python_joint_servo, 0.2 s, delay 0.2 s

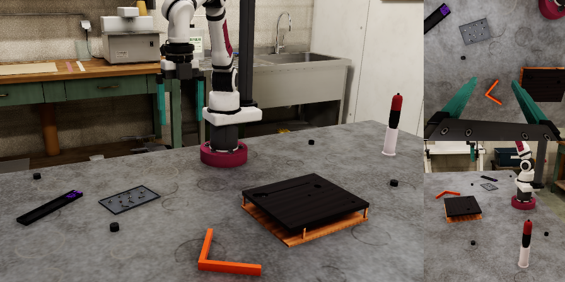R joints 39 22 82 -27 90 -65, 327 -262 274, 0 0 -100, 0 100 0, 80. Camera 1182 -538 537, -87 36 -34, 38 92 0
arm.servo_j([0.675, 0.384, 1.435, -0.465, 1.575, -1.142])
arm.gripper.move(0.080)

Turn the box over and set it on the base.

arm.servo_j([0.710, 0.391, 1.454, -0.431, 1.525, -1.126])
arm.gripper.move(0.075)
